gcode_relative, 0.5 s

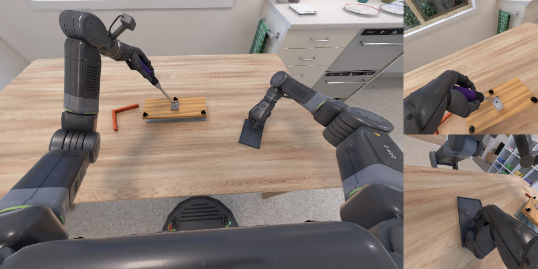R 477 -307 3, -15 -8 -99, -56 83 2, 2, tips 17 34 107, 18 59 108, 6 43 74, -10 40 66, -22 39 60. L 606 174 221, -9 -34 -94, -100 1 9, 22, tips 21 -28 124, 25 -65 126, 5 -64 125, -10 -43 56, -22 -42 51. Base. Head -3 53. Camera 110 -5 555, 53 -4 -85, -6 -100 0

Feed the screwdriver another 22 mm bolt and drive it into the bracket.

T1 G91 G1 X-0.8 Y0.3 Z-4.6 A0.0 B0.0 C0.0 S1.6
T2 G91 G1 X0.0 Y0.0 Z0.0 A0.0 B0.0 C0.0 S7.0
